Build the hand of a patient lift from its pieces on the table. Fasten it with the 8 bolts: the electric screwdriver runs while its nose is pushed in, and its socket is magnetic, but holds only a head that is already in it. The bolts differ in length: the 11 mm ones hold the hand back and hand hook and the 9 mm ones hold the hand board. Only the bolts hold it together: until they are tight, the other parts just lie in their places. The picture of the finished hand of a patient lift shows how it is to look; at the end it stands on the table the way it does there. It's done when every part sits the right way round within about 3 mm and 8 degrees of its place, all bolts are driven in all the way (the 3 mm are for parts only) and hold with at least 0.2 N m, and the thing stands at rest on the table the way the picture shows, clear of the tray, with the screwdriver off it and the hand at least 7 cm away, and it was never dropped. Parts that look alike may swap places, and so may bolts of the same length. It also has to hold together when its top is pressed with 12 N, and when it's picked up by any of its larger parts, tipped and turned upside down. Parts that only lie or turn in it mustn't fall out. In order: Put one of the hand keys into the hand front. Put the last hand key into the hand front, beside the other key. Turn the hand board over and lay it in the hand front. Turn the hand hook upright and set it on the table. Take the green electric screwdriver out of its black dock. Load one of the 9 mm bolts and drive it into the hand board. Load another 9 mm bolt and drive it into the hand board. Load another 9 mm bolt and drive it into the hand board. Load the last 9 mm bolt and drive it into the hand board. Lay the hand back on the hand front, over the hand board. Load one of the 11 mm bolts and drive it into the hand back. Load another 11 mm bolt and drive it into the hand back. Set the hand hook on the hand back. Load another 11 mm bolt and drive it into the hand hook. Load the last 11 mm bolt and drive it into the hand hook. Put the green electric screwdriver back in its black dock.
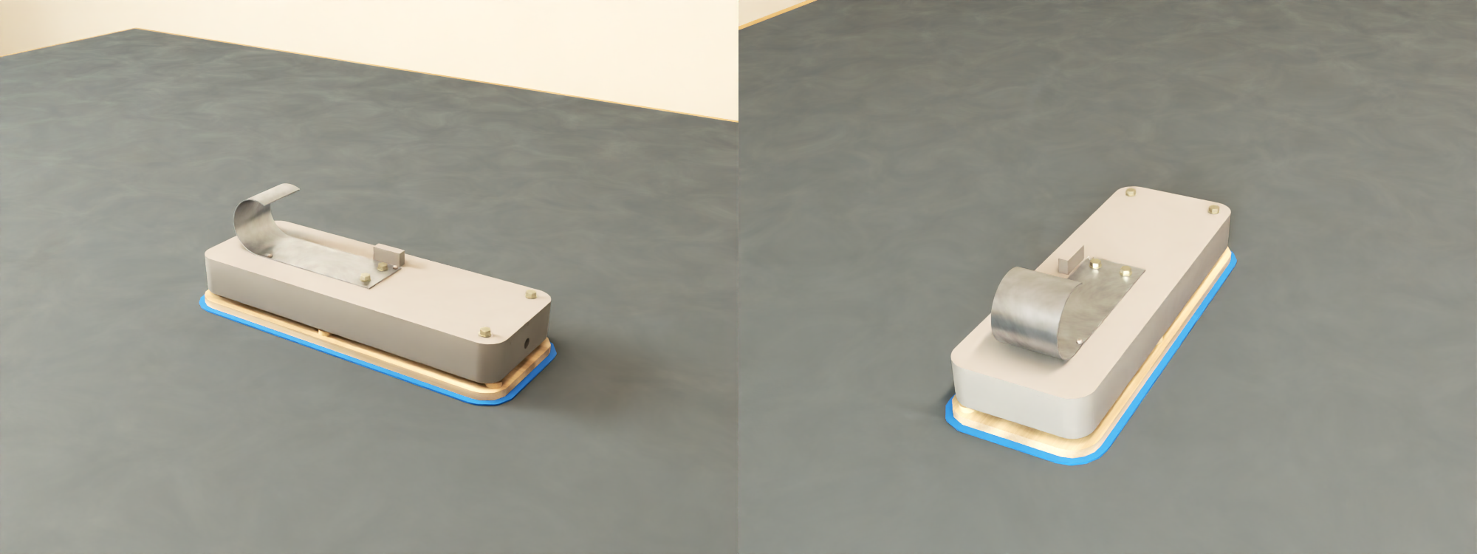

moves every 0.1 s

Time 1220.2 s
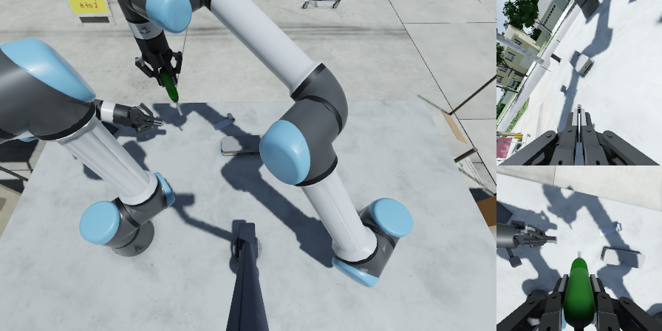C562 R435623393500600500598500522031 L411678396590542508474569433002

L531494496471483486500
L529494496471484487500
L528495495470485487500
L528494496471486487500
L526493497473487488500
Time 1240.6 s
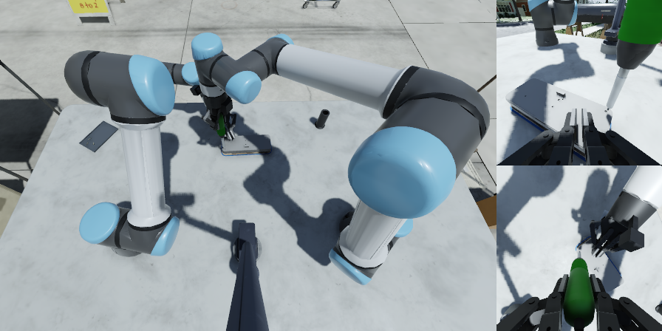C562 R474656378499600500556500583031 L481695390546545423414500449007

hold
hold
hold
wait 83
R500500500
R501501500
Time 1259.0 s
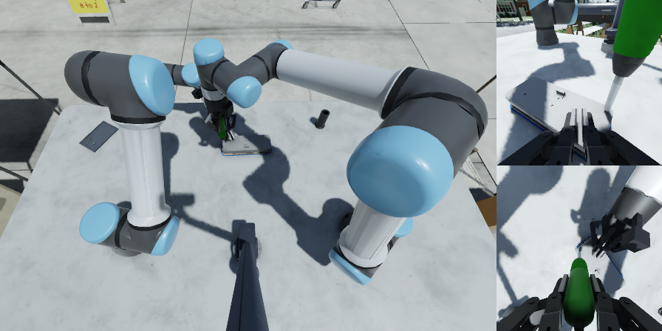C562 R474660378500600500556500583031 L481696390546546424414500448007

hold
R500501500
R501501501
hold
R500500501
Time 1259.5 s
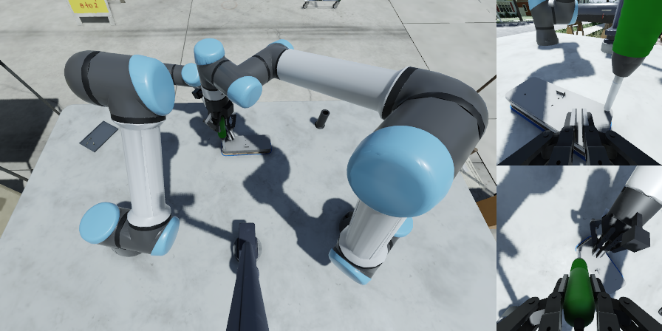C562 R474660378499600500556501583031 L481696390546546424414500448007

hold
R499500501
R499500500
hold
R499500499
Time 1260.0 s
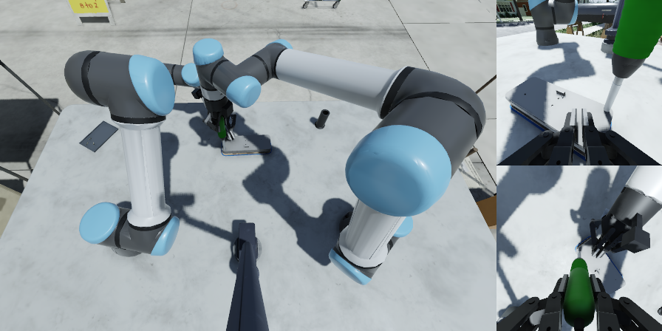C562 R474660378500600500556500583031 L481696390546546424414500448007

R499500499
R500500499
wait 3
R500500500
hold
hold
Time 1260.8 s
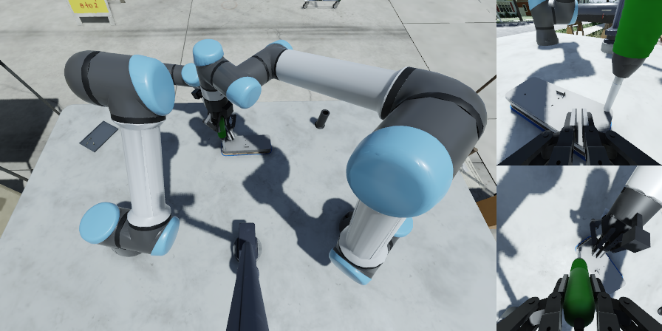C562 R474660378500600500556500583031 L481696390546546424414500448007

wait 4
L500501500
L500503500
L500504500
L500503500
L500502500
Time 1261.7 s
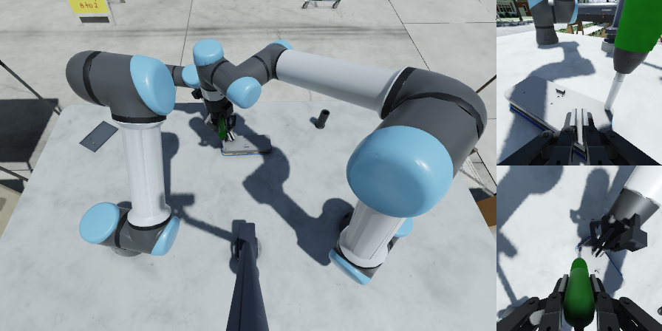C562 R474660378500600500556500583031 L481697390546545424414500448007

hold
L500502500
hold
hold
hold
hold
hold
hold
hold
hold
hold
hold
hold
hold
hold
hold
hold
L500503500
L500502500
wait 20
R500501500
hold
R500502501
R500503500
R501503500
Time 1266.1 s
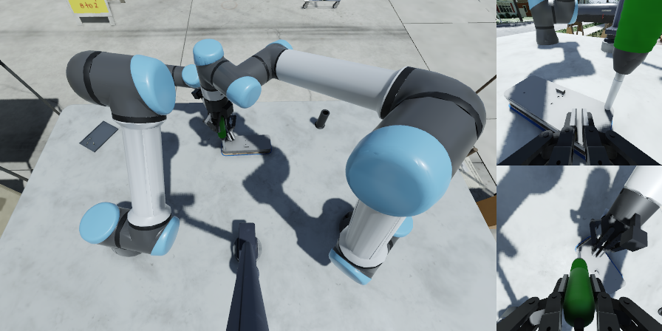C562 R474660378500600500556500583031 L481697390546545424414500448007

hold
R500503500
hold
hold
hold
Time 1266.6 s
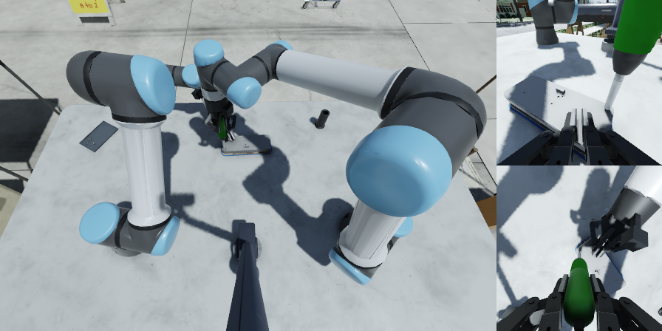C562 R474661378500600500556500583031 L481697390546545424414500448007

hold
hold
hold
R500503500
hold
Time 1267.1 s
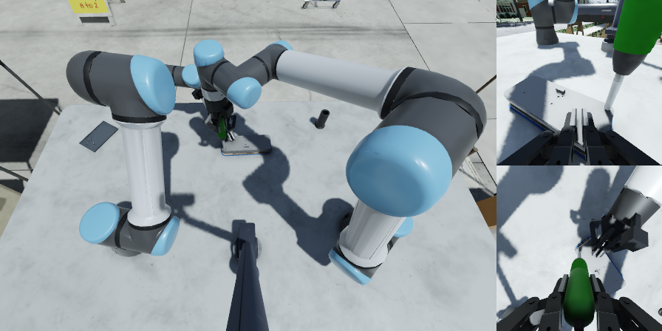C562 R474661378500600500556500583031 L481697390546545424414500448007

R500503499
hold
hold
hold
R500503500
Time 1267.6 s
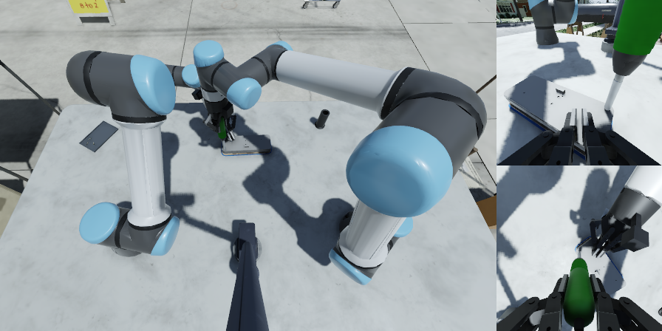C562 R474661378500600500556500583031 L481697390546545424414500448007

hold
hold
hold
R500503500
hold
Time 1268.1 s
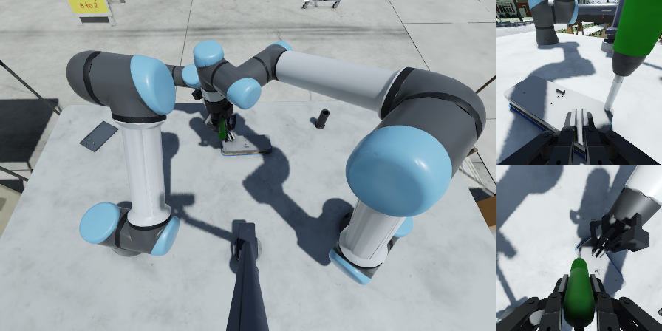C562 R474661378500600500555500583031 L481697390546545424414500448007

hold
hold
hold
R500503499
hold
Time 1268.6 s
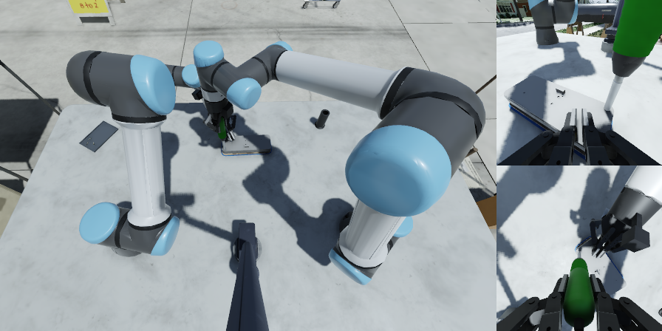C562 R474661378500600500556500583031 L481697390546545424414500448007

hold
R500503500
hold
R500503500
hold
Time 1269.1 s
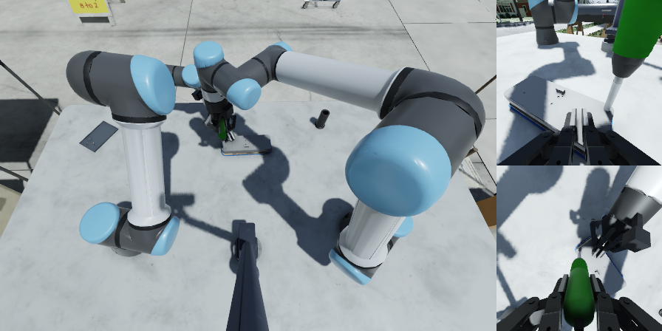C562 R474661378500600500556500583031 L481697390546545424414500448007

hold
hold
hold
hold
R501503500
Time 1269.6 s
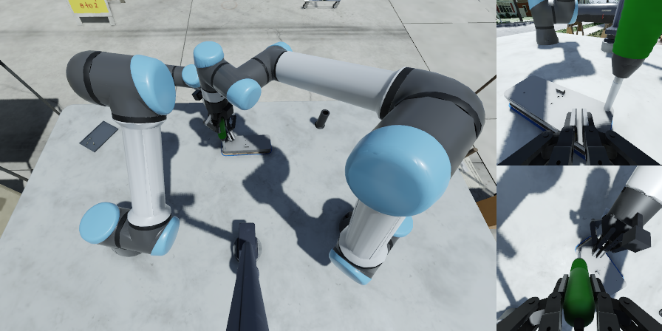C562 R474662378500600500556500583031 L481697390546545424414500448007

hold
hold
hold
hold
hold
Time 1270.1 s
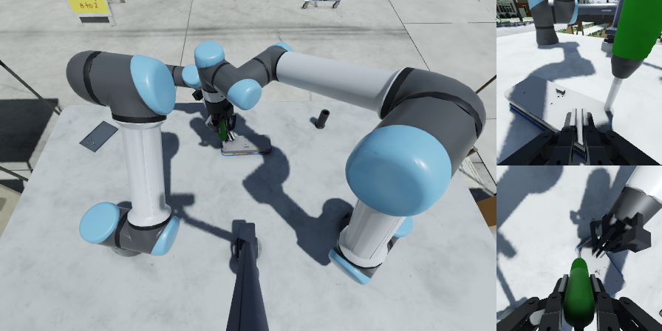C562 R474662378499600500555500583031 L481697390546545424414500448007

R500503500
R500504500
hold
R500504499
hold
R500505500
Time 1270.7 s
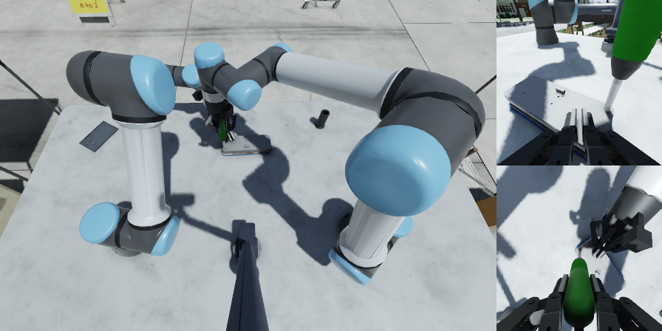C562 R474662378500600500555500583031 L481697390546545424414500448007

R500505500
hold
R500499500
hold
hold
